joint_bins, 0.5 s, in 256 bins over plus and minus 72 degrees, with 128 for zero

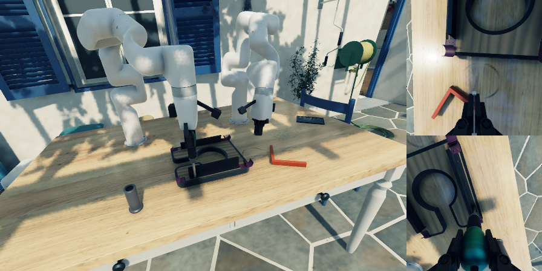R joints 2 13 28 107 -7 62 -38, 527 -89 200, 0 0 -100, 94 -34 0, 36. L joints 55 -16 -45 153 -3 26 -77, 444 229 124, 19 -21 -96, -98 -4 -18, 2. Camera 1072 -183 487, -86 22 -46, 29 95 -8

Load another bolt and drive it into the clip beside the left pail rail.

128 128 128 128 128 128 128 0 173 151 112 116 193 112 92 0
